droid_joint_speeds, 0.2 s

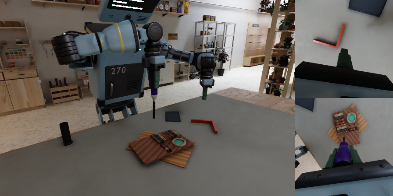R joints 115 21 -81 98 -84 98 -8, 458 -46 305, -1 3 -100, 100 -7 -1, 34. L joints 74 64 -58 115 76 -95 -84, 425 342 155, -1 0 -100, -77 64 1, 0. Torso joints 456. Base. Camera 1022 -445 472, -80 51 -31, 55 83 -3

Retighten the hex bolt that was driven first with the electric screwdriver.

[0.00, 0.00, 0.00, 0.00, 0.00, 0.00, 0.00, 0.82, 0.00, 0.00, 0.00, 0.00, 0.00, 0.00, 0.00, 1.00, 0.000, 0.000, 0.000, 0.00]
